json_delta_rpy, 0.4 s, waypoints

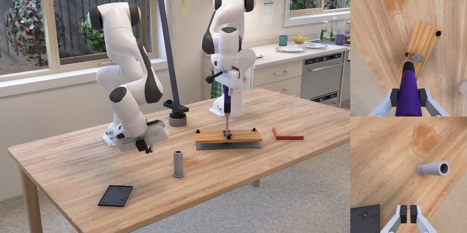R 493 -501 141, -4 44 -90, 65 69 31, 5. L 431 -30 279, 0 -1 -100, -97 26 0, 30. Camera 1762 -1279 768, -77 55 -31, 59 81 -2

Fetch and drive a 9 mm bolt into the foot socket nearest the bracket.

{"right": {"position": {"x": -6.8, "y": -116.4, "z": -75.2}, "rotation": {"roll": -21.2, "pitch": -3.8, "yaw": 17.3}, "grip": 0.09}, "left": {"position": {"x": 0.3, "y": -0.3, "z": 1.3}, "rotation": {"roll": 0.4, "pitch": 0.2, "yaw": 0.0}, "grip": 0.00}}
